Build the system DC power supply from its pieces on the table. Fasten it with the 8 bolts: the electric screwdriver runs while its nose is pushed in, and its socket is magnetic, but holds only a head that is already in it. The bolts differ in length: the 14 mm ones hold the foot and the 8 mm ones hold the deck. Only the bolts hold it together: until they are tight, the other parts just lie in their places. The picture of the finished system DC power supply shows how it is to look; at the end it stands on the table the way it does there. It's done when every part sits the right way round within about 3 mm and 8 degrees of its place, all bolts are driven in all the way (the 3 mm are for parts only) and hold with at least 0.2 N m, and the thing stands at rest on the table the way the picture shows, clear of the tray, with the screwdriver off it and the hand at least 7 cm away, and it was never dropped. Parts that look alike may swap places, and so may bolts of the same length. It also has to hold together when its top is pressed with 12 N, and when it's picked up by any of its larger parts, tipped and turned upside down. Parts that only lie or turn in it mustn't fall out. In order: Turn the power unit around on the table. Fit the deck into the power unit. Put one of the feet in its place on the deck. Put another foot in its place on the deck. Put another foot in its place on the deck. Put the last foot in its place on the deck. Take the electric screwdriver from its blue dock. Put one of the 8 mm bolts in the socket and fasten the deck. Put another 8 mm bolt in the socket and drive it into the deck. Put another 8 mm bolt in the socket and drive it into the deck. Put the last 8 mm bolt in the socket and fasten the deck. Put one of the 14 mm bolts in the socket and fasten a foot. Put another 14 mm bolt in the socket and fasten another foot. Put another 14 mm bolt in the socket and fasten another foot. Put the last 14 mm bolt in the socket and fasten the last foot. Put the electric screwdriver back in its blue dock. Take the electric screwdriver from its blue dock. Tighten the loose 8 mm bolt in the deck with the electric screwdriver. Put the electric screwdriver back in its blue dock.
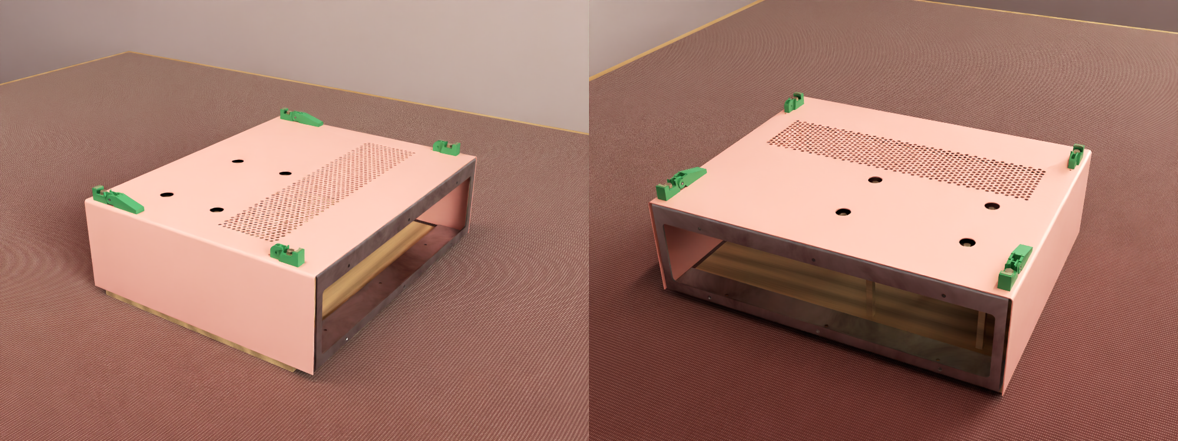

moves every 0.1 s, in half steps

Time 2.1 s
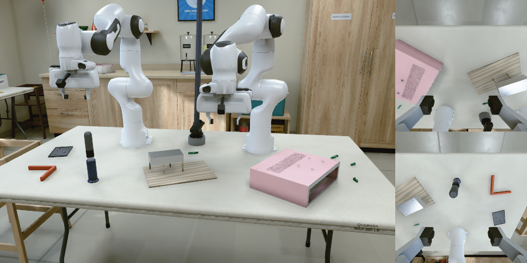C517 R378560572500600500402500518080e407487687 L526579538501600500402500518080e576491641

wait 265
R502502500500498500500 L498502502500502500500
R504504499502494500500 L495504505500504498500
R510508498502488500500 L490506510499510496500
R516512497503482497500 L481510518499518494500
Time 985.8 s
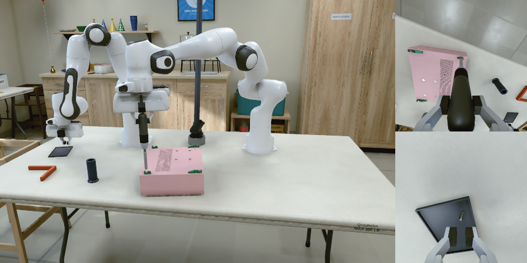C517 R318644674500600500599500488012e373497679 L451577535501600498402501483032e544521612

hold
L500502500
L500498500
L500496502
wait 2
L500500500
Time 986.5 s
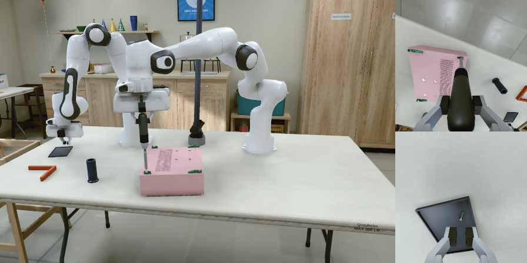C517 R318644674500600500599500488012e373497679 L451577536501600498402501483032e544520613

L500502500
L500502500
hold
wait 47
L500500500
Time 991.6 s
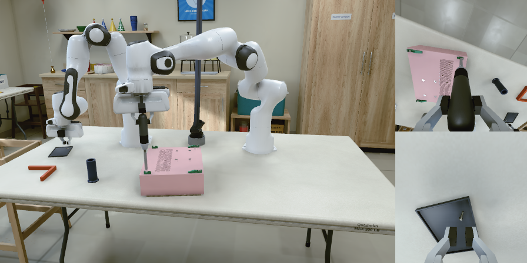C517 R318644674500600500599500488012e373497679 L451578536501600498402501483032e544520612

L502502500
L502504500
L502504500
hold
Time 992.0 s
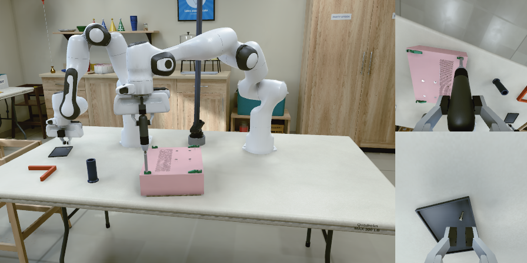C517 R318644674500600500599500488012e373497679 L451579535501600498402501483032e544520612

hold
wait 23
L500500500
L500504500
L500506500
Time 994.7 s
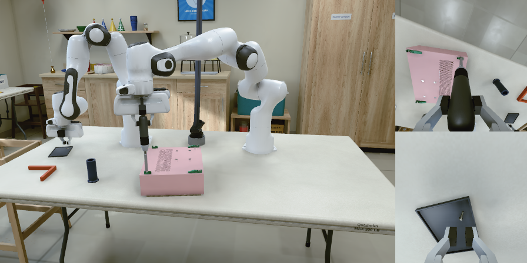C517 R318644674500600500599500488012e373497679 L451579535501600497402501483032e544520612

L500508500
L500510500
L500510500
L500510500
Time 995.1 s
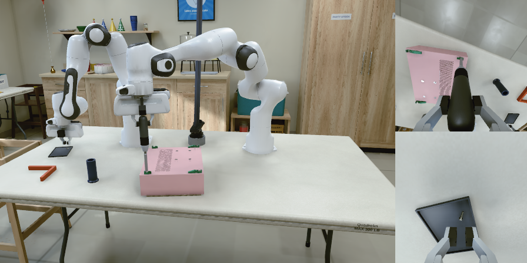C517 R318644674500600500599500488012e373497679 L451579535501600497402501483032e544520612

hold
L500510500
hold
L500512500
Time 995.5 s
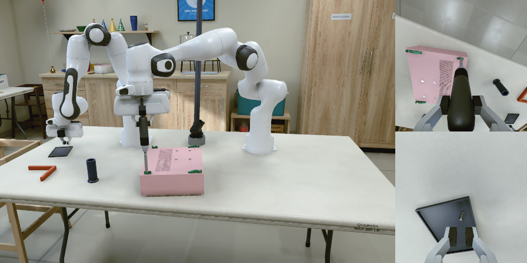C517 R318644674500600500599500488012e373497679 L451580535501600497402501483032e544520612

hold
hold
hold
hold
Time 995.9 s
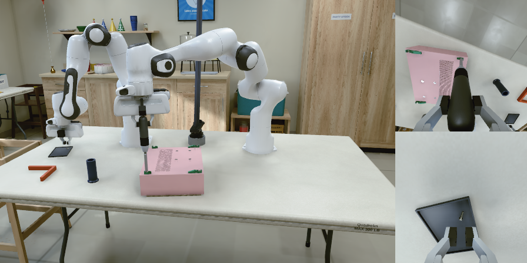C517 R318644674500600500599500488012e373497679 L451580535501600498402501483032e544520612

hold
hold
L500512500
hold
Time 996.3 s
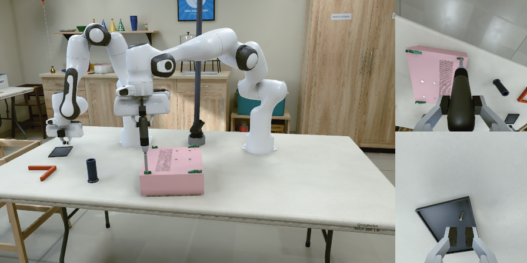C517 R318644674500600500599500488012e373497679 L451580535501600498402501483032e544520612

hold
hold
hold
hold
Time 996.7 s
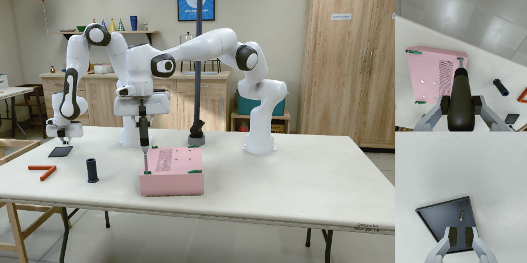C517 R318644674500600500599500488012e373497679 L451580535501600498402501483032e544520612

hold
L500512500
hold
hold
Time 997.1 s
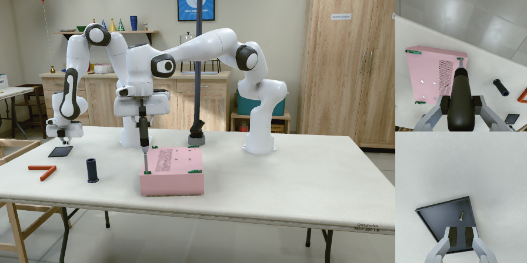C517 R318644674500600500599500488012e373497679 L451580535501600498402501483032e544521612

hold
hold
hold
L500512500
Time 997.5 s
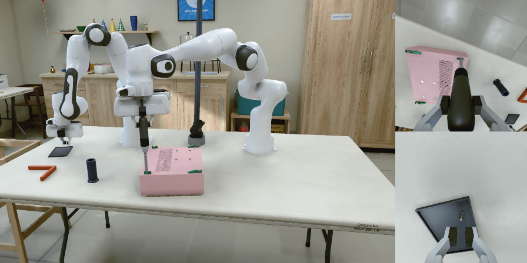C517 R318644674500600500599500488012e373497679 L451580535501600498402501483032e544521612

hold
hold
hold
hold
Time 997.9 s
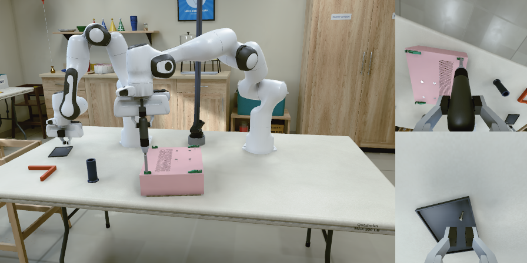C517 R318644674500600500599500488012e373497679 L451581535501600498402501483032e544521612

L500512502
hold
hold
hold
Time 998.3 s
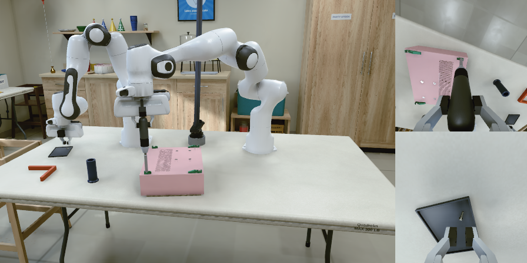C517 R318644674500600500599500488012e373497679 L451581536501600497402501483032e544520612

L500512500
hold
hold
hold
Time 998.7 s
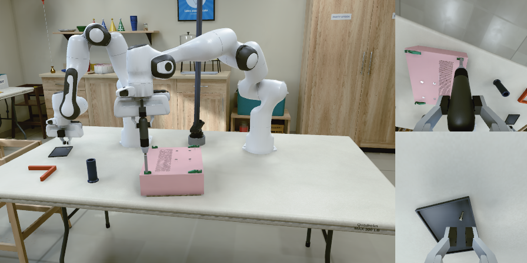C517 R318644674500600500599500488012e373497679 L451581535501600497402501483032e544520612

hold
hold
L500512500
hold
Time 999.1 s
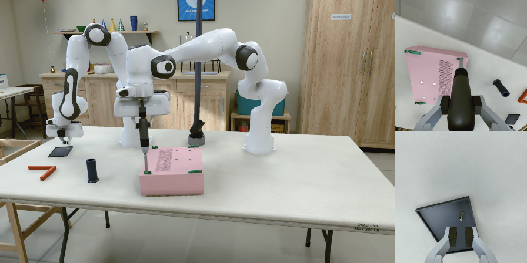C517 R318644674500600500599500488012e373497679 L451581535501600497402501483032e544520612

hold
hold
hold
L500512500
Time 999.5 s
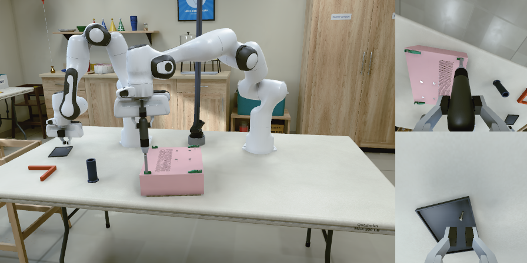C517 R318644674500600500599500488012e373497679 L451581535501600497402501482032e544521612

hold
hold
hold
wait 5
L500510502
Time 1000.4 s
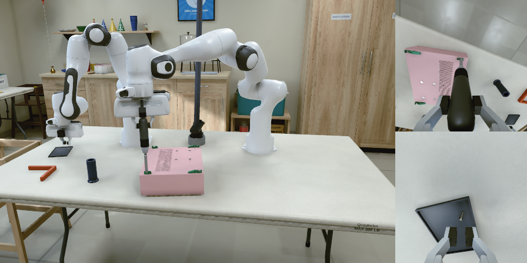C517 R318644674500600500599500488012e373497679 L451581535501600497402501482032e544521612

hold
hold
hold
hold
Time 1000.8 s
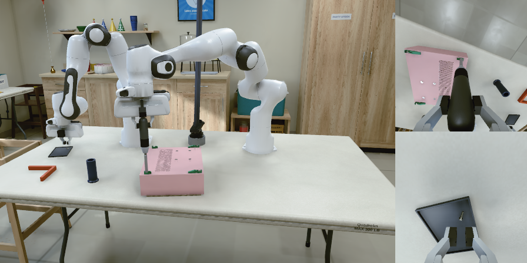C517 R318644674500600500599500488012e373497679 L451581536501600497402501483032e544520612

hold
hold
hold
hold
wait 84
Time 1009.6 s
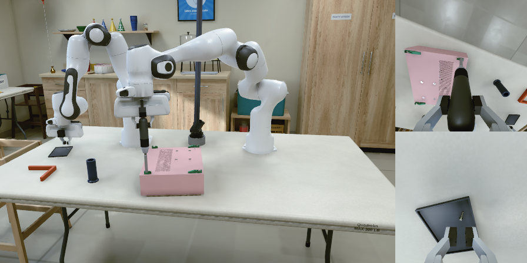C517 R318644674500600500599500488012e373497679 L451581536501600497402501483032e544520612

R500508500 L500506500
R500518498500498500500 L500498500
R500526498500496500500 L500490500
R500526498 L498482502
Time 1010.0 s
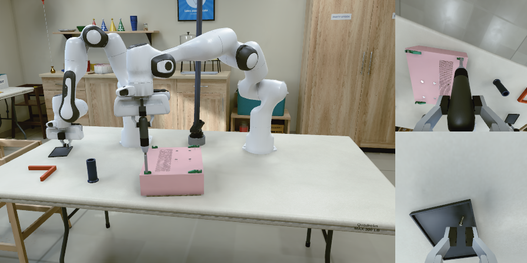C517 R318648674500600500599500490012e370499678 L451580535501600497402501483032e544520612

R498518500 L502466508
R500510500 L509450521
R500506500 L519450543
R500504500 L529454567
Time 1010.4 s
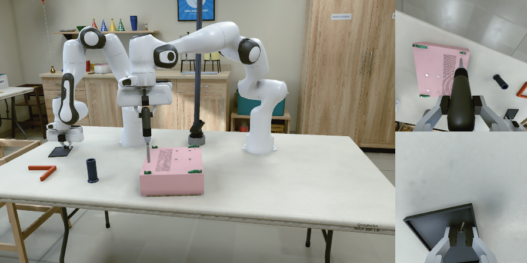C517 R318651674500600500599500490012e366501678 L454571542501600497402500483032e547514616

R500504500 L535454585
L539456588
R500502500 L539456588
L539454586
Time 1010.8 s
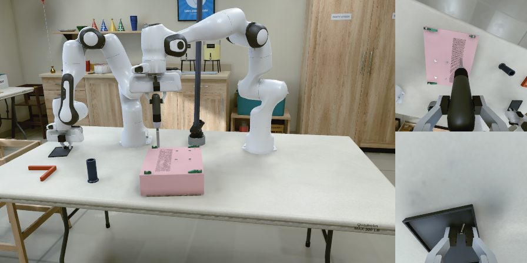C517 R318651674500600500599500490012e366502678 L462562561501600497402500483032e558499631

L534454583
L531458577
L525468560
L516480537
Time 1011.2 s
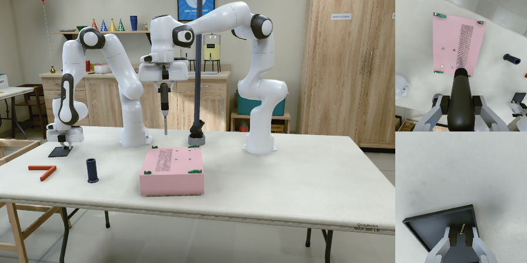C517 R318651674500600500599500490012e365502678 L468555576501600497402500483032e566492645

L510490518
hold
hold
L500498500
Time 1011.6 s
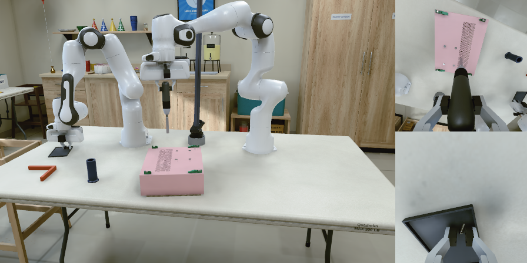C517 R318651674500600500599500490012e366502678 L469554577501600498402501483032e567491647

hold
hold
R500500500500500500494
hold
hold
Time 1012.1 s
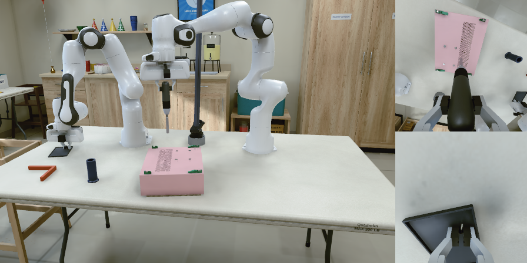C517 R318651674500600500599500490006e366502678 L469554577501600497402501483032e567491647

hold
hold
R498496500500500500497
R496494499
R494496499
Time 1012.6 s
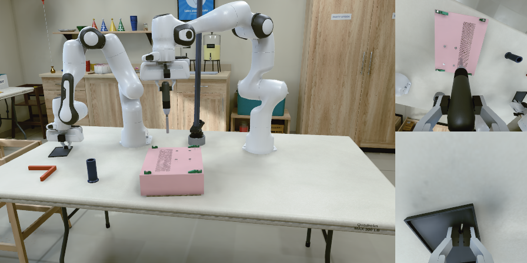C517 R318650674500600500599500490006e366501677 L469554577501600497402501483032e567491647

R494500499500500500505
R496504499
R498504498500500500515
R500502500500500500507
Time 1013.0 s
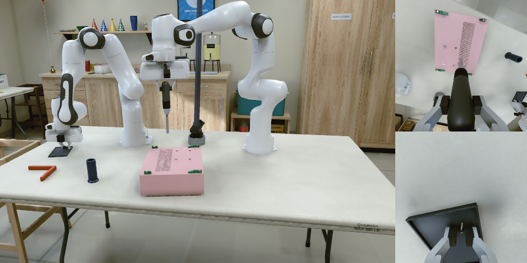C517 R317651674500600500599500490020e365502677 L469554577501600497402501483032e567491647

R500498500
R500494500
R500488502500502500500
R501488504500508500500
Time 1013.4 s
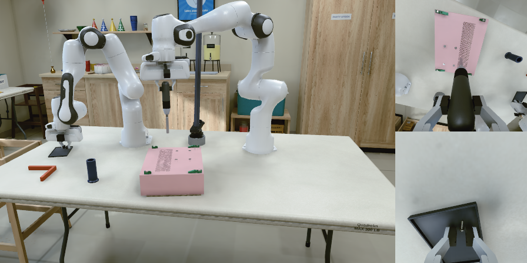C517 R317650674500600500599500489013e367501677 L469554577501600497402501483032e567491647

R501490504500514500500
R504492507500520500500
R504492509500524500497
R504494507500524500507
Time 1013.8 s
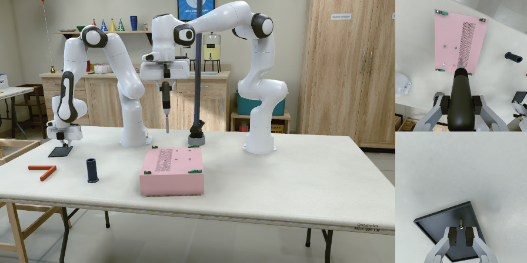C517 R317648675500600500597500475013e369500677 L469554577501600497402501483032e567491647

R502496508500518500500
R501498506500512500500
R503498503500508500500
hold
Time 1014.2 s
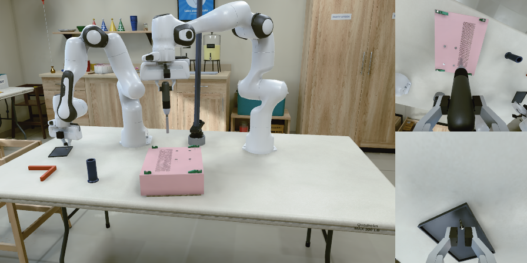C517 R318647677500600500594500465010e370499678 L469554577501600497402501483032e567491647

hold
hold
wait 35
R498502500500498500500
R498504500500496500503
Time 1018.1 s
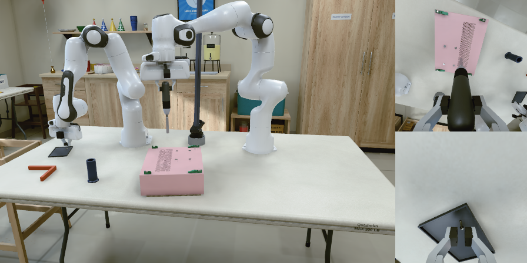C517 R317647677500600500594500466010e370499677 L469554577501600497402501483032e567491647

R500508500500492500500
R502510500500492500500
R502512502500494500496
R500512500
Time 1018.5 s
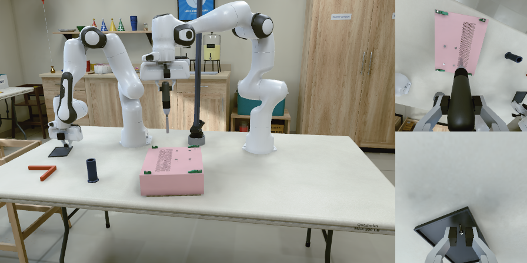C517 R318649677500600500596500471008e368500678 L469554577501600497402501483032e567491647

R500510500
R500506500
hold
R498504500
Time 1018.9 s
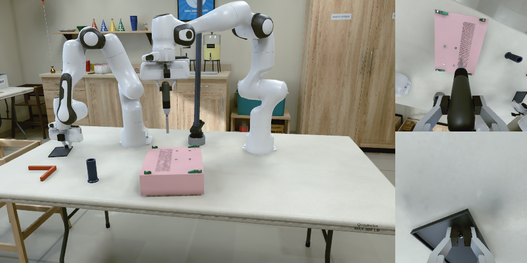C517 R318651677500600500596500470008e366502677 L469554577501600497402501483032e567491647

R498504500
hold
R500500500
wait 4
R500500500500500500492
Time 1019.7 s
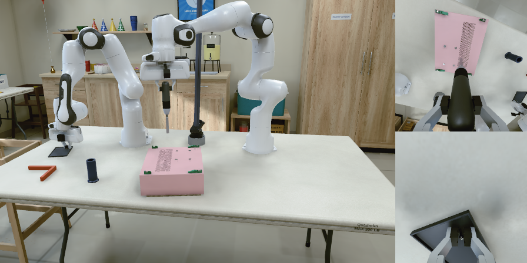C517 R318651677500600500596500470008e365502677 L469554577501600497402501483032e567491647

hold
hold
hold
hold
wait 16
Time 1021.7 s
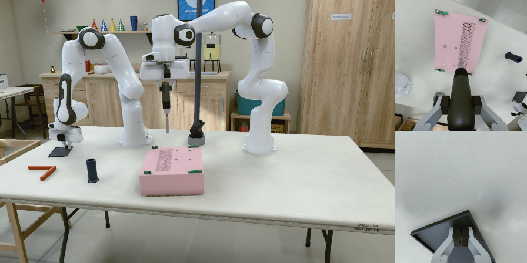C517 R318651677500600500596500470002e365502677 L469554577501600497402501483032e567491647

R500492500
R500480500
R506468489499494496500
R516462470496488491500
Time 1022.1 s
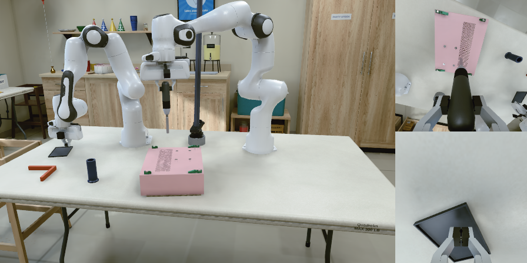C517 R319646675502600499596498473002e370499678 L469554577501600498402501483032e567491647

R530460449493480487500
R541464432492474483500
R549466424490470480500
R555466421488470480500
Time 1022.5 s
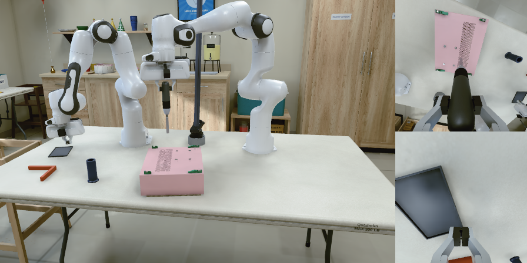C517 R328639661515599494599485493002e380494680 L469554577501600498402501483032e567491647

R556466418486472481500
R558468416488472482500
R562468417488474482500
R567470420486476483500
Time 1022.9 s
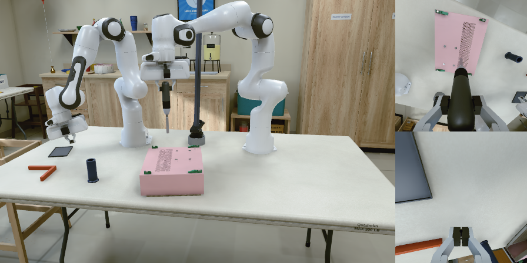C517 R339633645527596491596474512002e389491681 L469554577501600498402501483032e567491647

R571472423486478485500
R578472424486478485500
R581472427486478485500
R581476431486478485500
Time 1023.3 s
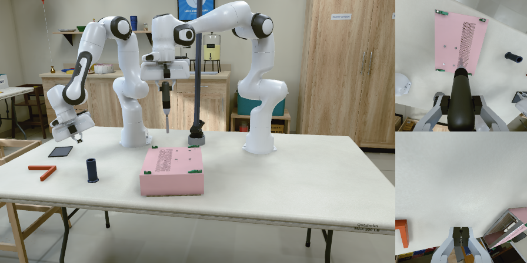C517 R357626627540591487588466533002e395489682 L469554577501600497402501483032e567491647

R584478433486478485500
R587476436484478483500
R589474440484478483500
R590476444484480485500
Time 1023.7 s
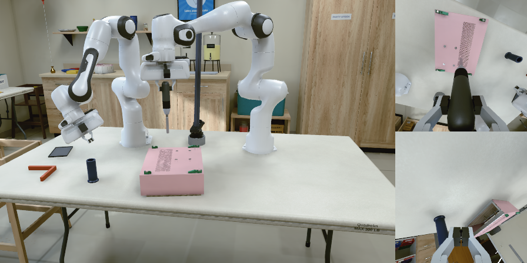C517 R376621614552584486577460550002e400489681 L469554577501600497402501483032e567491647

R588478444484480483500
R589476446484478481500
R593474449484476481500
R598474452482476481500
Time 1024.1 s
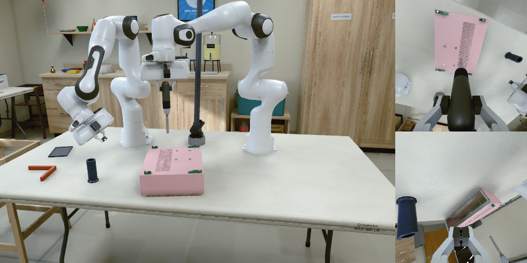C517 R396616603565575487562459567002e403489680 L469554577501600497402501483032e567491647

R597474455482478481500
R595474457481478479500
R592476460479476478500
R590478462478476476500
